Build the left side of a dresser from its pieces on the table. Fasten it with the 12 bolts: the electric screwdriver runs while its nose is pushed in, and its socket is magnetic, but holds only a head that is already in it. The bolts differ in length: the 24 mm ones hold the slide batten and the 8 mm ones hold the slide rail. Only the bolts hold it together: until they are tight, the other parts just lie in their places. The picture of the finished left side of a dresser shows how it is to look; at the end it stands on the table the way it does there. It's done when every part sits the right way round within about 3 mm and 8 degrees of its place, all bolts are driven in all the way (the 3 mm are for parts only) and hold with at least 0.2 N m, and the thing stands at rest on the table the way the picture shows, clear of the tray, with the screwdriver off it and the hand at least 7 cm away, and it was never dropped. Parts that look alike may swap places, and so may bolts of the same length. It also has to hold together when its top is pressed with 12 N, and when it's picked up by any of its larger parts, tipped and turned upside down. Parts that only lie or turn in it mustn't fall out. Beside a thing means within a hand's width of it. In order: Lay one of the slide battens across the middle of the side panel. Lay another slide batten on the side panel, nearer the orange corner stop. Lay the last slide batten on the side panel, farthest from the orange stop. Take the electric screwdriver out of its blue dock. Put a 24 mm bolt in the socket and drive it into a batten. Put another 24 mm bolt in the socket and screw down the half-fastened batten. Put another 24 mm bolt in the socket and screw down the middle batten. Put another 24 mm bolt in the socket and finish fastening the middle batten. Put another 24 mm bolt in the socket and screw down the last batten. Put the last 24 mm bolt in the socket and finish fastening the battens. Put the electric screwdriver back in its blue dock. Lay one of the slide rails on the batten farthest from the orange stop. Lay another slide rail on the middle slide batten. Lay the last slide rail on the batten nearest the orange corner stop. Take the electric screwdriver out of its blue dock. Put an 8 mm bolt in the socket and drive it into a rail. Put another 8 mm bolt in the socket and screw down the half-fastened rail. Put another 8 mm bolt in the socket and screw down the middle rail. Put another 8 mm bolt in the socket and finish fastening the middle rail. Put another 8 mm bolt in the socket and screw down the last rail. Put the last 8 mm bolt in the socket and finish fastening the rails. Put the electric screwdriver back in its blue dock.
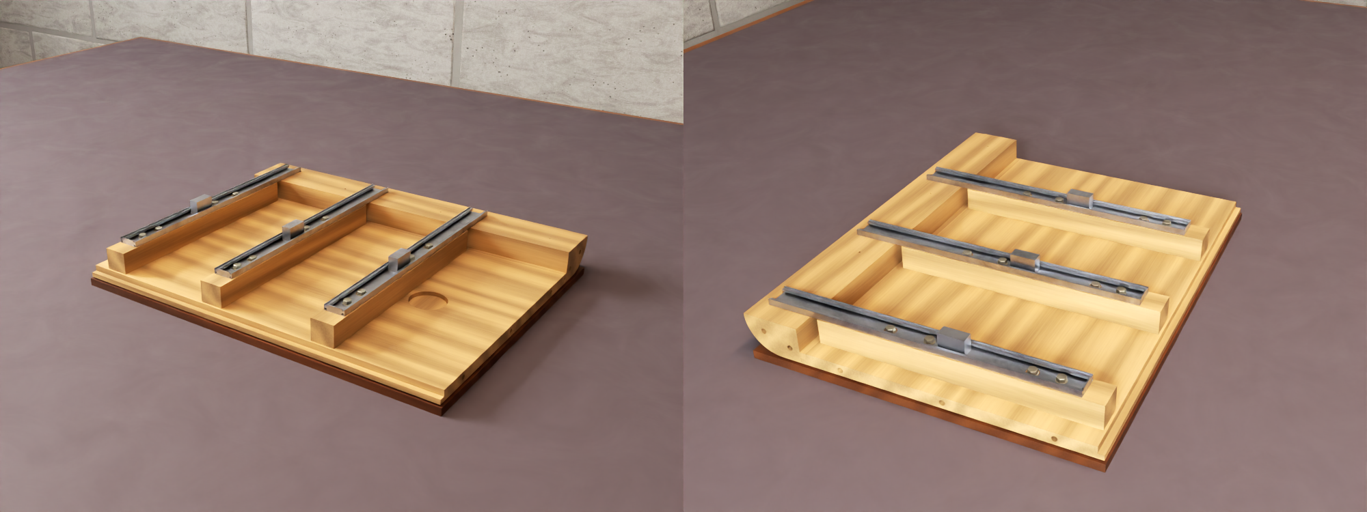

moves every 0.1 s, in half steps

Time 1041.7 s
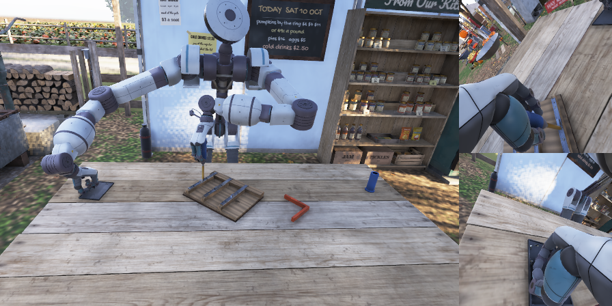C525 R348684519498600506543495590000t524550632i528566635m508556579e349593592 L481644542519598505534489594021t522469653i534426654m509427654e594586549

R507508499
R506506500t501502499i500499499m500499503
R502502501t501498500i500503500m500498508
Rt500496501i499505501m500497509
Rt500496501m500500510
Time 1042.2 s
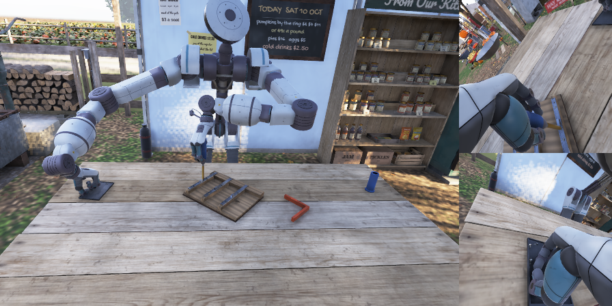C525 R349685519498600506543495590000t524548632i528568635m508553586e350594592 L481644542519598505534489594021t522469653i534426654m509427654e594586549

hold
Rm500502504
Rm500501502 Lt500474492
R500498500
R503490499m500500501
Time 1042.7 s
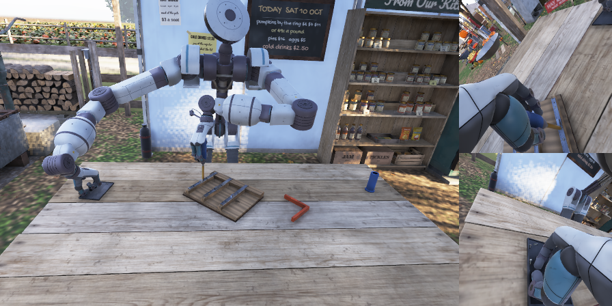C525 R349685519498600506543495590000t524546633i527571635m508555592e350594592 L481644542519598505534489594021t522469653i534426654m509427654e594586549

R509482495e496486499
R520478488
R530480484
R532486485
R522490489
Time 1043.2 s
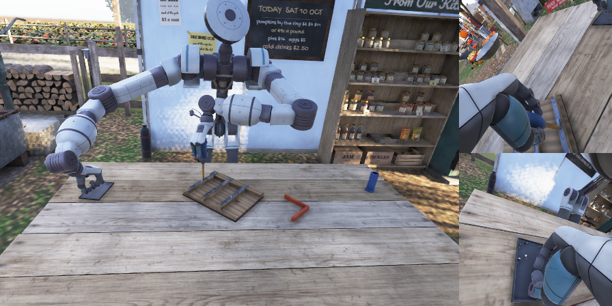C525 R355680516497600506543496590000t524546633i527571636m508555593e350592590 L481644542519598505533489594021t522469653i534426654m509427654e594586549

R510494496
hold
hold
hold
hold
hold
hold
hold
hold
hold
hold
hold
hold
Lm499512495
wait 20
R499500502499504502500
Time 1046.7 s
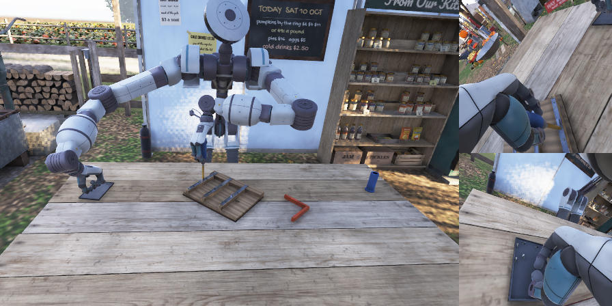C525 R356680516498600506543495590000t524546633i527571636m508555593e350592590 L481644542519598505534489594021t522469653i534426654m509427654e594586549

R498502506499510502500
R497502507497514501500
R496504509497516501500
R497502512497516501500
R497502514499518502500
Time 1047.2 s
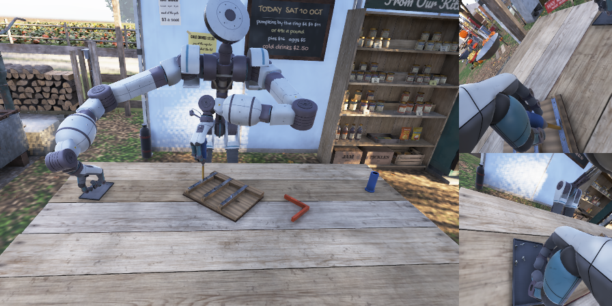C525 R355681518496600505554498584000t524546633i527571636m508555593e348591593 L481644542519598505534489594021t522469653i534426654m509427654e594586549

R495502513497518501500
R496504511498518499500
R496504511498518499500
R498504510497518501500
R498502510497518501500
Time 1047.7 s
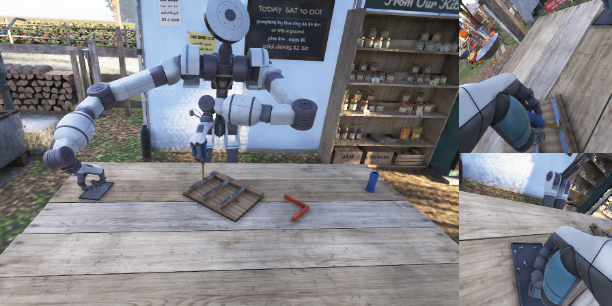C525 R354682521496600504567500575000t524546633i527571636m508555593e345590598 L481644542519598505534489594021t522469653i534426654m509427654e594586549

R497502512497516501500
R496504511497516501500
R496504511497518501500
R496506511497518501500
R496504511499518502500
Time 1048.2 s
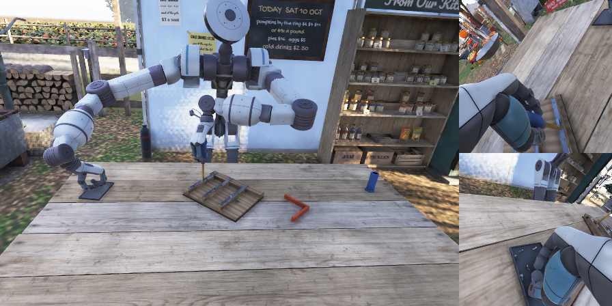C525 R353683524495600503577502563000t524546633i527571636m508555593e342588603 L481644542519598505534489594021t522469653i534426654m509427654e594586549

R496502509498518499500
R498502510498516499500
R498506510497512501500
R500508506499510502500
R499510504
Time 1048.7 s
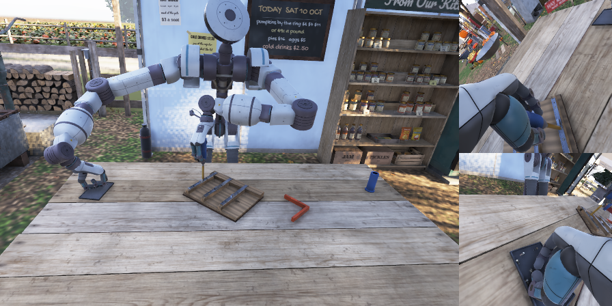C525 R353684526494600502585504553000t524546633i527571636m508555593e340586607 L481644542519598505534489594021t522469653i534426654m509427654e594586549

R499510502
R498508499 Lt499474492
hold
hold
Lt500474492
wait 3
Rt500503500i500498500
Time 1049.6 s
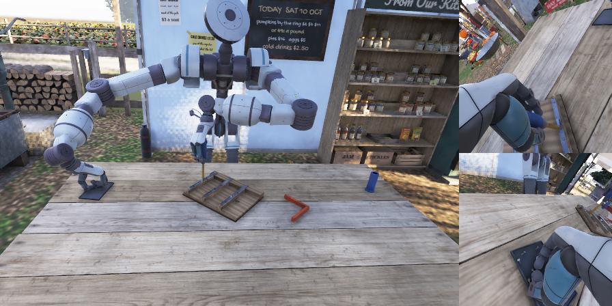C525 R352685526494600503585503552000t524546633i527571635m508555593e340587607 L481644542519598505534489594021t521469653i534426654m509427654e594586549

Rt500505500i501495500
hold
Rt500499500i500500501
R499502502498498499500t500500499i499500500m500500499
R499502502498494499500m500500498
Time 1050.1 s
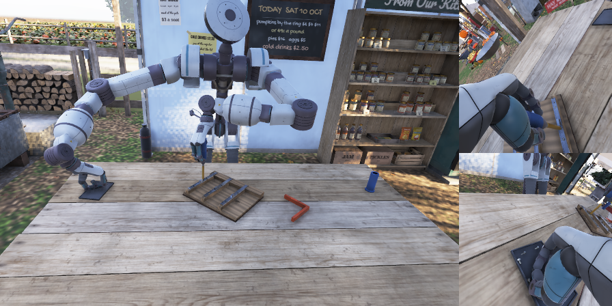C525 R352685526494600502585504553000t524548633i528567635m509555592e340587607 L481644542519598505534489594021t521469653i534426654m509427654e594586549

R499502504500492500500
R499502502500490500500t500501500
R499502504500488500500
R499502504500488500500
R497502503500488500500
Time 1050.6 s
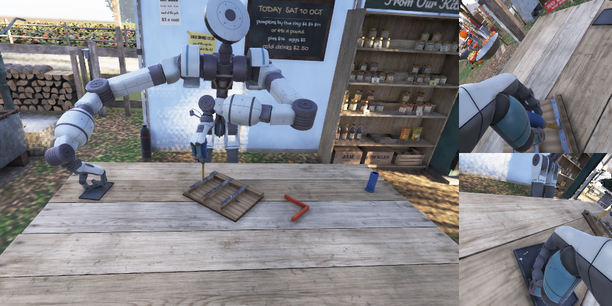C525 R352685527495600502579503561000t524549633i528567635m509555591e340587606 L481644542519598505533489594021t521469653i534426654m509427654e594586549

R497502503500488500500m500500499
R499502504500486500500
R499502504499488502500
R499502504499488502500i500500501 Li497513496
R496502505500488500500
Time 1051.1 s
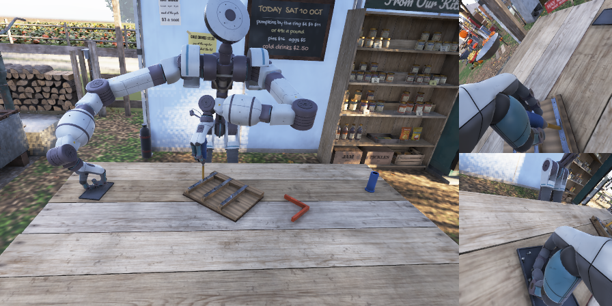C525 R352685527494600501572504569000t524549633i528567635m509555590e341587606 L481644542519598505534489594021t521469653i534426654m509427654e594586549

R496502505500486500500
R495502502500488500500
R497502501500488500500
R497502503502488501500
R498502506499486502500
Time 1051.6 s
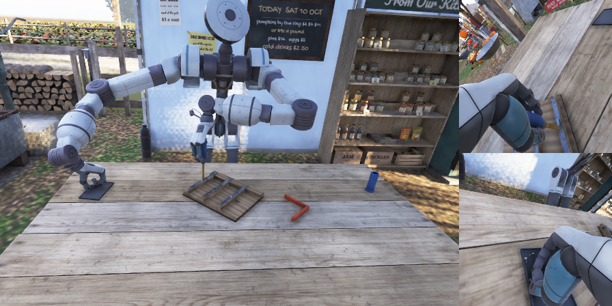C525 R351685528494600501564503577000t524549633i528567635m509555590e341587605 L481644542519598505534489594021t521469653i534426654m509427654e594586549

R498502506499488502500
R498502506500488500500
R497502503500488500500i500501500
R497502503500488500500
R499502504500488500500
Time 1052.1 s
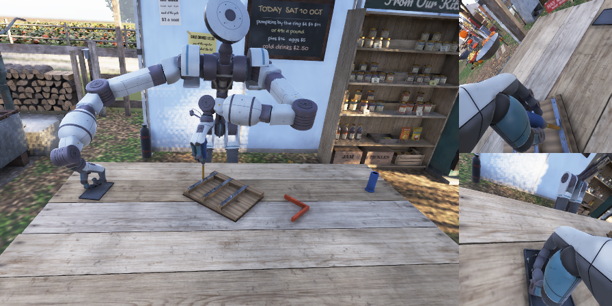C525 R351685529494600500556504583000t524549633i528567635m509555590e341587605 L481644542519598505534489594021t521469653i534426654m509427654e594586549

R499502504500488500500
R497502503500488500500
R497502503500488500500
R497502503500488500500
R497502503500488500500
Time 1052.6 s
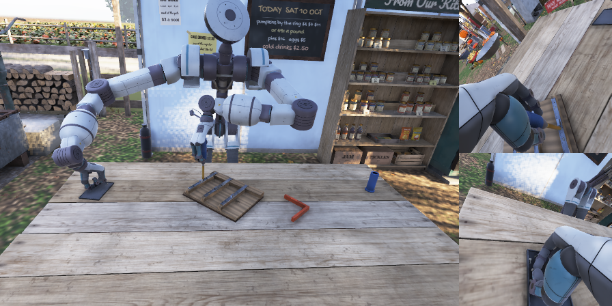C525 R350685530494600499546504589000t524549633i528567635m509555590e341587605 L481644542519598505534489594021t521469653i534426654m509427654e594586549

R492502503500490500500
R488500502
R486500503
R487502501
hold
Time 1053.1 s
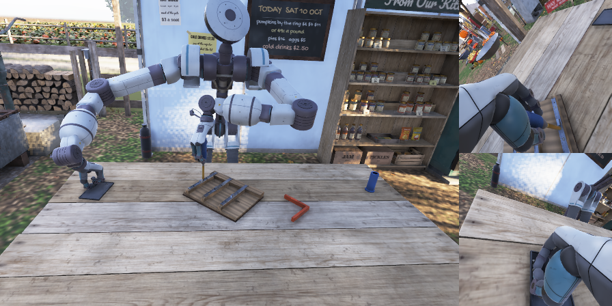C525 R348685530494600498543504590000t523551632i528568635m509555590e341587605 L481643542519598505534489594021t521469653i534426654m509427654e594586549

hold
R497504501
hold
R499504502
hold
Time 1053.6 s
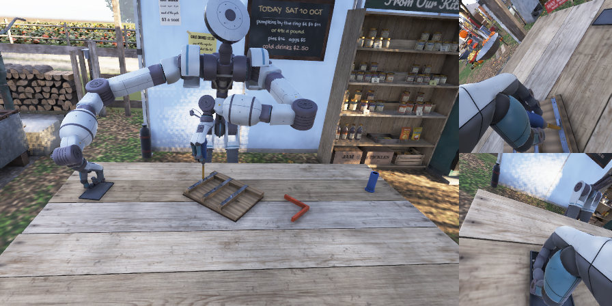C525 R349685530494600498543504590000t523550632i528568635m509555590e341586605 L481644542519598505534489594021t521469653i534426654m509427654e594586549

R500504500
hold
hold
hold
hold
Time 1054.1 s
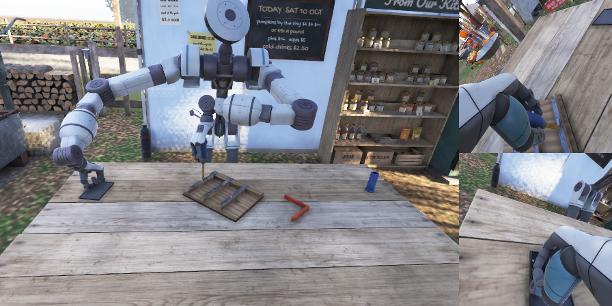C525 R349685530494600498543504590000t524550632i528568635m509555590e341586605 L481644542519598505534489594021t521469653i534426654m509427654e594586549

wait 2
Rt501500500i500498499
Rt501502499i500496498m500500498
Rt501503499m500500496
Ri501496498
R500502500m500500496
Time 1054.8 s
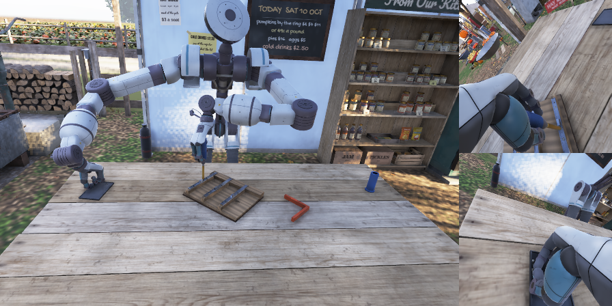C525 R349685530494600498543504590000t524550632i528567635m509555587e341587605 L481644542519598505534489594021t521469653i534426654m509427654e594586549

R500500500m500500496
Rm500500496
R498498499t501502499i500498499m500500496 Li497513495
R500496500
R500494500m500500499
